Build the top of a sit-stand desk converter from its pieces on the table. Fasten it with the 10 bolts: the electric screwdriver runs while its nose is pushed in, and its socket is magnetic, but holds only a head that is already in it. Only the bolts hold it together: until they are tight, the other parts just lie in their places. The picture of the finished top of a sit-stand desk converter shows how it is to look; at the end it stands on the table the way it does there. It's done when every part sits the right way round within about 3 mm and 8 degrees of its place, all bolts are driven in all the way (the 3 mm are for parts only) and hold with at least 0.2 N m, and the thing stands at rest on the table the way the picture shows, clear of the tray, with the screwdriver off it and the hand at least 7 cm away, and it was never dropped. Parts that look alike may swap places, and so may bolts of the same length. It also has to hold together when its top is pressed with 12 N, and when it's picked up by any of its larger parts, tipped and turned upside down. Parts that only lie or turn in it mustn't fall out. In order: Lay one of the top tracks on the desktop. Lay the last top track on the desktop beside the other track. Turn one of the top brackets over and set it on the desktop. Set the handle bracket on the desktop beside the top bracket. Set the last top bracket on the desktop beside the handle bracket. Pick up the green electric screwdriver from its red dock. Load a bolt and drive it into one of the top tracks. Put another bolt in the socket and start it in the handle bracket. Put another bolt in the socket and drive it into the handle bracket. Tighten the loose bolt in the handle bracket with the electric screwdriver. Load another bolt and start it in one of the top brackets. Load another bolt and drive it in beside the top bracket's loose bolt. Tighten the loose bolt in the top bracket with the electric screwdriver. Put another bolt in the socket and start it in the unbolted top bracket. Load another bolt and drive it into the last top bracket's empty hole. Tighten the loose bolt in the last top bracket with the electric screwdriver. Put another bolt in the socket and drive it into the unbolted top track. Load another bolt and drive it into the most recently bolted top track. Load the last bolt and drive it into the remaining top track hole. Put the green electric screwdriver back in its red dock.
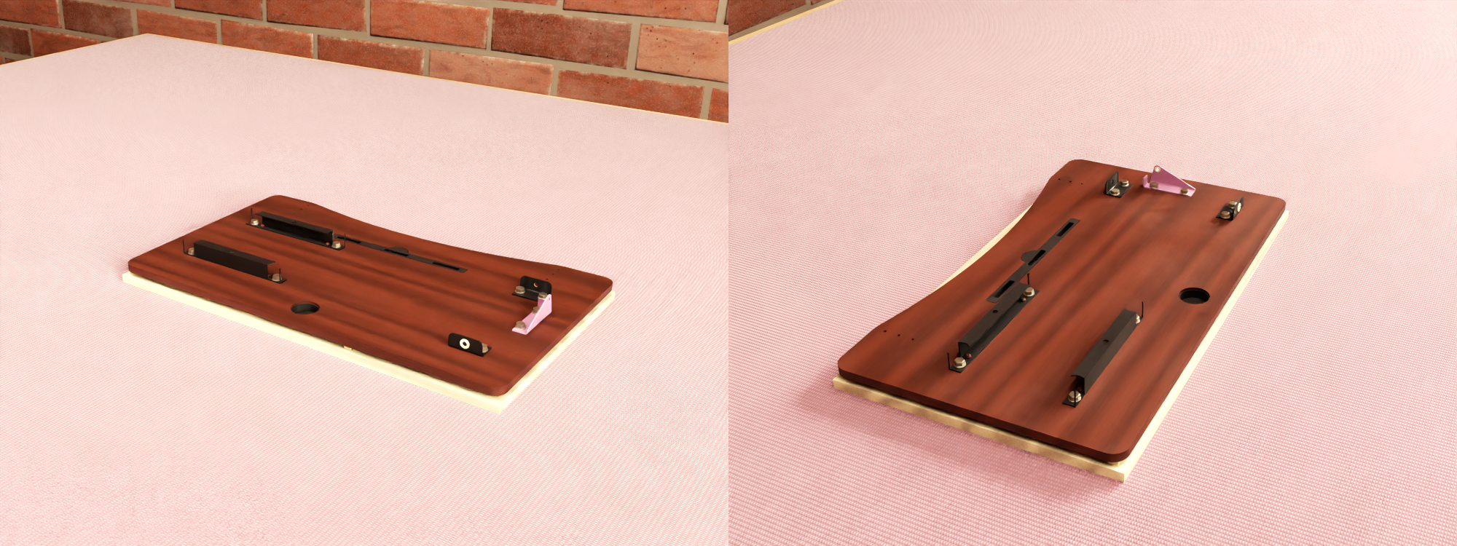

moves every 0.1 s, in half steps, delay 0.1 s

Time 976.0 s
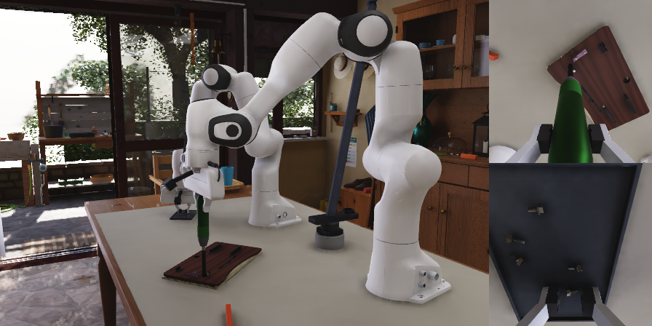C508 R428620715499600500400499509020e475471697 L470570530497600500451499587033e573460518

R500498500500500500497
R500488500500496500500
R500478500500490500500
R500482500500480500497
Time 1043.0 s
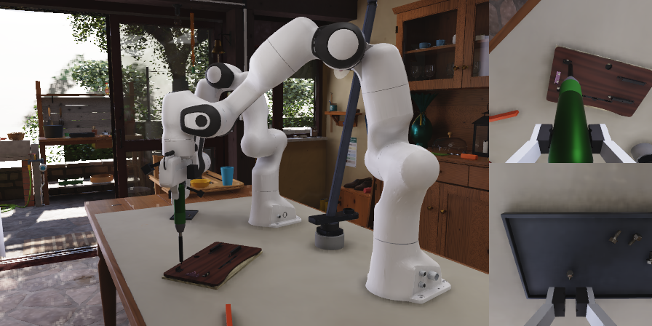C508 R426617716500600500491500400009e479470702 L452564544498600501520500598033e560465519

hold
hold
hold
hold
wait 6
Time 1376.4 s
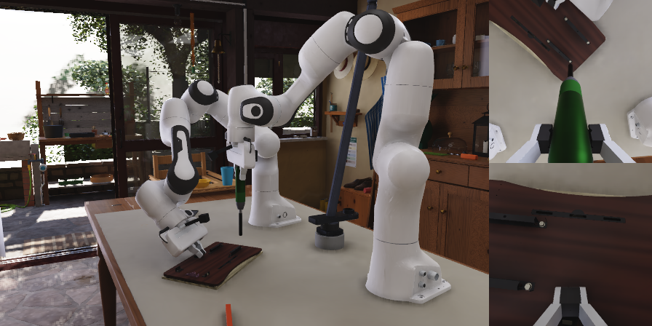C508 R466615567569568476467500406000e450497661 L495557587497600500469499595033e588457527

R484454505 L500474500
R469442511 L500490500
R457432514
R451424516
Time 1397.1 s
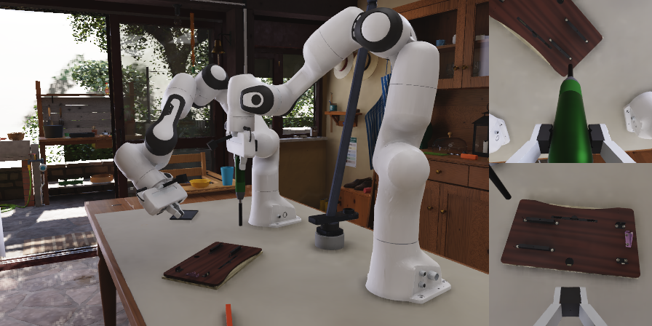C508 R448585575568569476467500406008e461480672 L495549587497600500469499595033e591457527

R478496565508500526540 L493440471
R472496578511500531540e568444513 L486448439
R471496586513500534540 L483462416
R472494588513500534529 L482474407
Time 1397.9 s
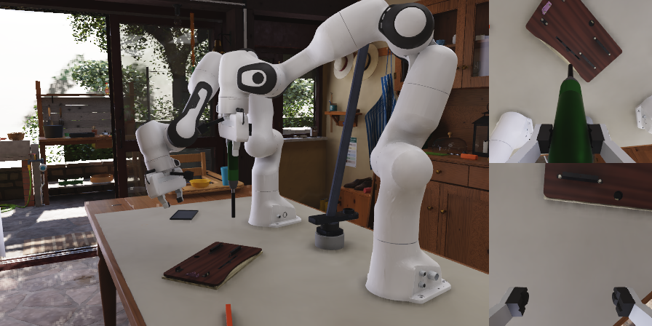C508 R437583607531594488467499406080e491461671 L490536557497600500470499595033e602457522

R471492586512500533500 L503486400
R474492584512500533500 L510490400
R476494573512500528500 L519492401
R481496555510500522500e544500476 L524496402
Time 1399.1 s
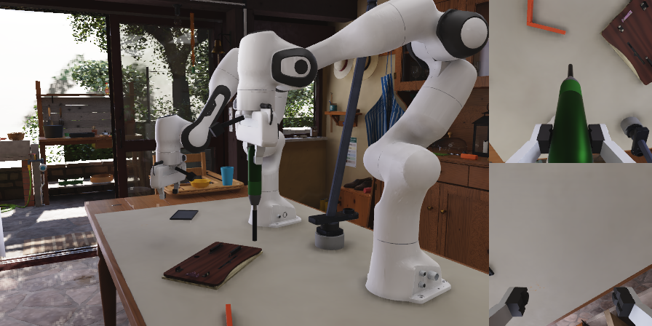C508 R429582631500600500467500406080e515458661 L506533494497600500470499595033e623461519

L535496405
L535496405
L534498406
L535498405
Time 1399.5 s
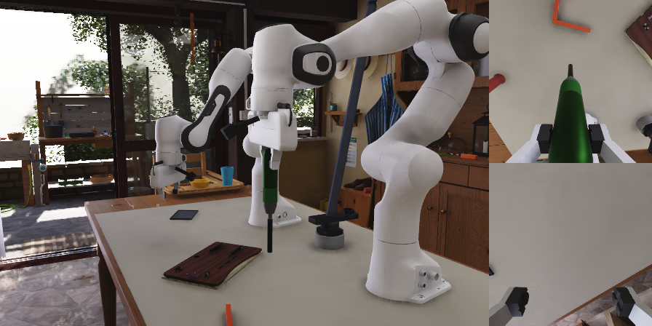C508 R429582631500600500467500406080e515458661 L515533471497600500470499595033e625461519

L535498405
L537498404
L541500406
L546502410
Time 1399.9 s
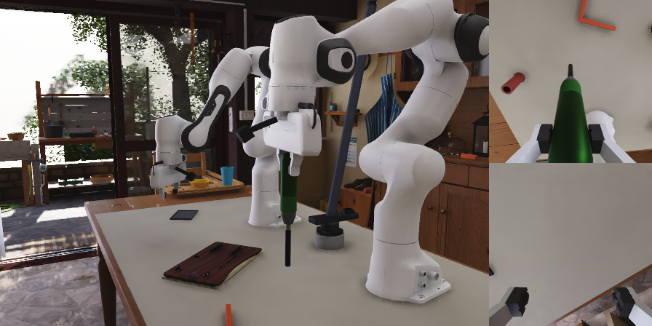C508 R429582631500600500467500406080e515458661 L524533451497600500470499595033e623460518

L551502414
L558504417e500500488
L564502422
L570504428
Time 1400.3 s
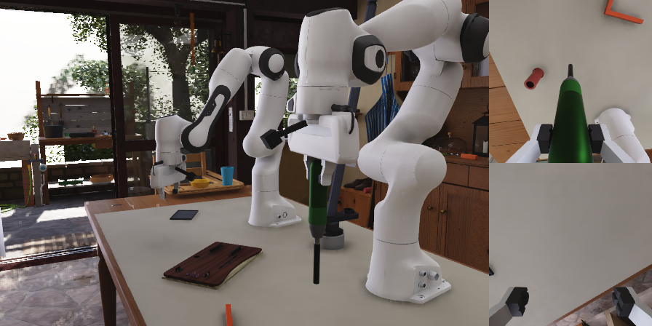C508 R429582631500600500467500406080e515458661 L536534433497600500470499595033e622460516

L575506432
L579506434499500498500
L578506437
L576508440
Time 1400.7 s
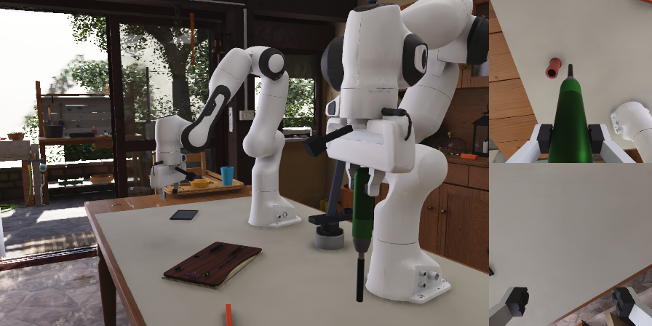C508 R429582631500600500467500406080e515458661 L553536419497600500470499595033e622460515

L558514454
L536522471
L516518487
hold
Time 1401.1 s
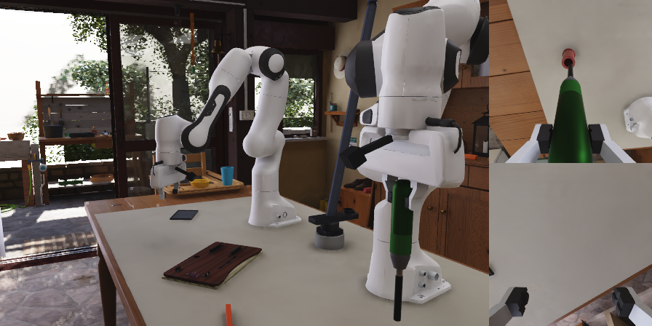C508 R429582631500600500467500406080e515458661 L562540412497600500470499595033e621460514

hold
hold
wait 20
L499500498
L501508497
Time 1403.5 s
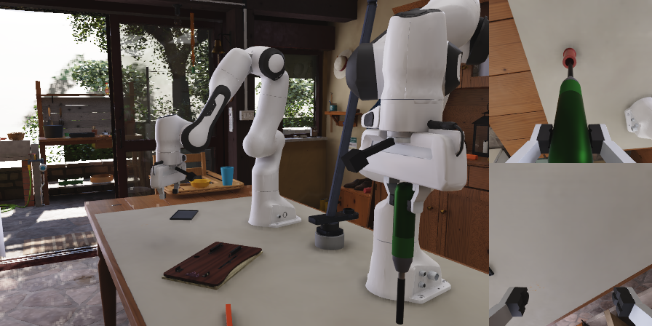C508 R429582631500600500467500406080e515458661 L562540412497600500470499595033e621460513

L501520497
L501532497
L502542499
L502550499
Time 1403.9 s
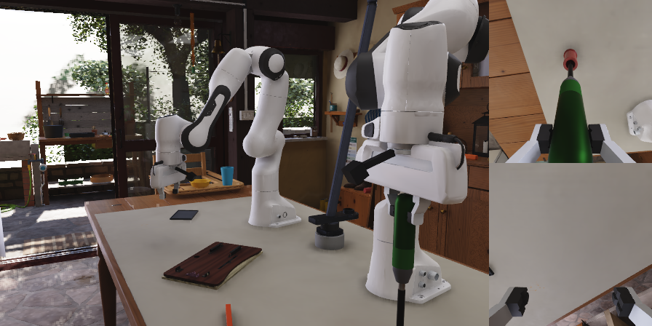C508 R429582631500600500467500406080e515458661 L562547412498600500470499595033e618459512

L500556500
L500558500
L500558500
L500554500
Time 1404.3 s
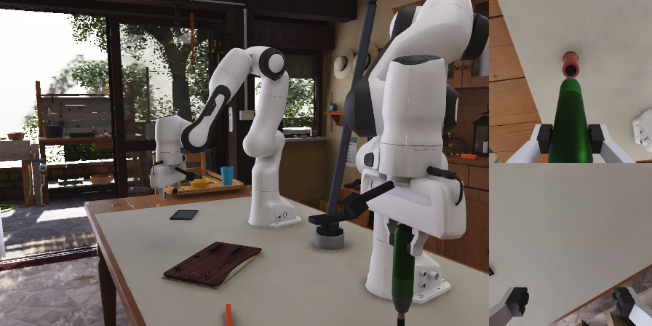C508 R429582631500600500467500406080e515458661 L562560412497600500470499595033e613458508

L500548500
L502538499
L500526500
L500516500
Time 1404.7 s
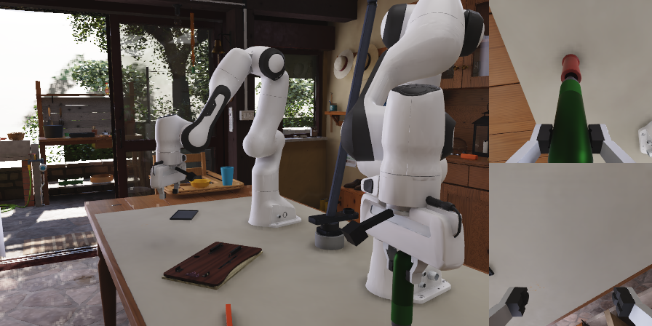C508 R429582631500600500467500406080e515458661 L562569411498600500470499595033e607458504

L500512500
L500510500
L499508503
L499506503
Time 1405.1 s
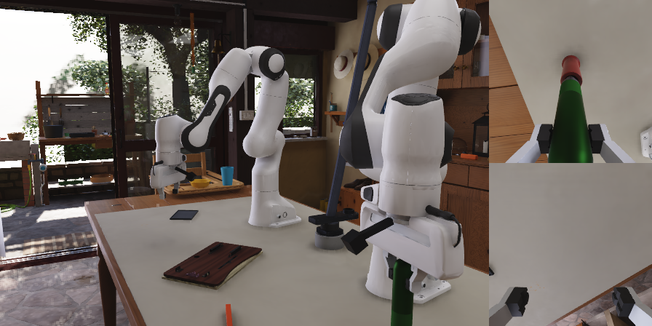C508 R429582631500600500467500406080e515458661 L562571412498600500470499595033e605458503

L500504500
hold
L502500499
hold
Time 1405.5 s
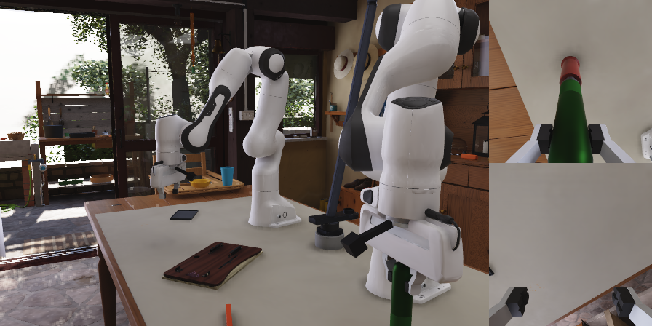C508 R429582631500600500467500406080e515458661 L562572412497600500470499595033e604458503

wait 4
L500502500499500498525
hold
hold
hold
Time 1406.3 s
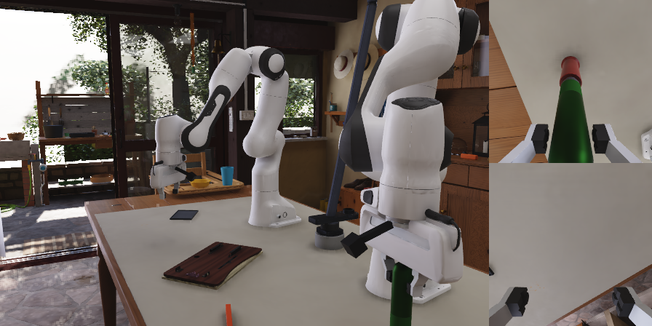C508 R429582631500600500467500406080e515458661 L562572412497600500470499595048e604458503

L500500500
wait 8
L500498500
L500478500
L500454500
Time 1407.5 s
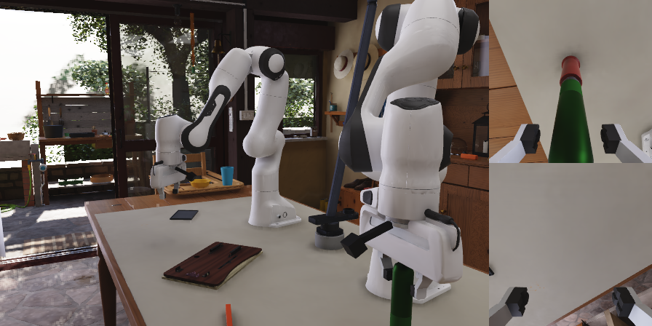C508 R429582631500600500467500406080e515458661 L562572412498600500470500595058e606458503

L500432500e555504526
L501422502
L500430500
L500448500
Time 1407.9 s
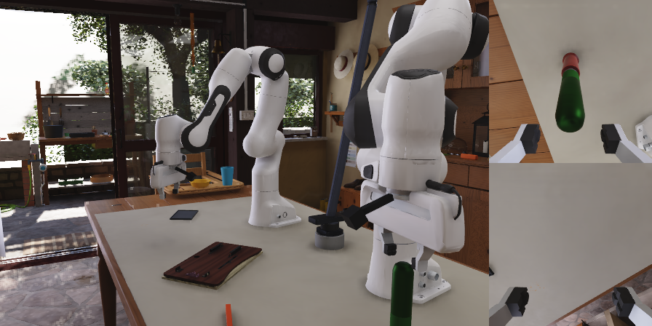C508 R429582631500600500467500406080e515458661 L562557412497600499470500595058e616459509

L500472500
hold
hold
L500502500
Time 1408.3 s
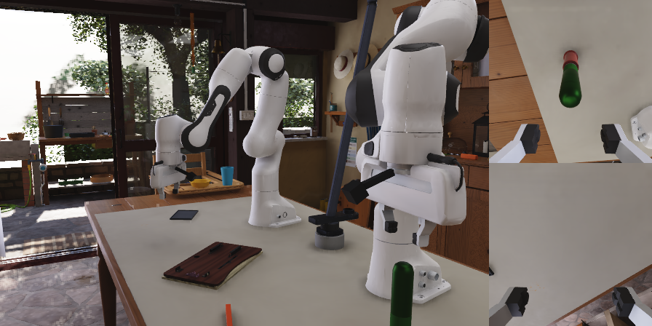C508 R429582631500600500467500406080e515458661 L562552412497600499470500595058e617459510

hold
hold
hold
hold
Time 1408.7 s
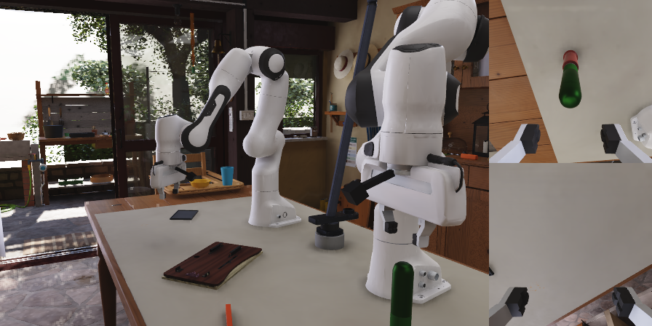C508 R429582631500600500467500406080e515458661 L562552412498600499470500595058e617459510

hold
hold
hold
hold
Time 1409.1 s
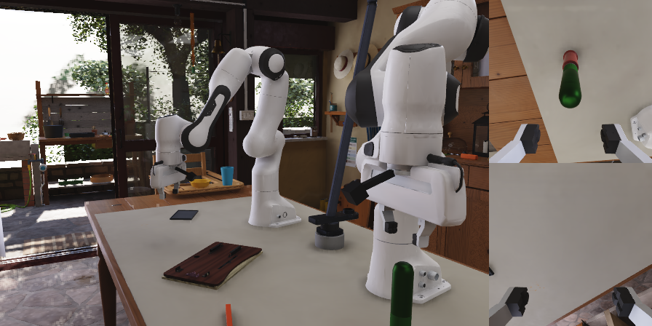C508 R429582631500600500467500406080e515458661 L562552412498600499470500595058e617459510

done
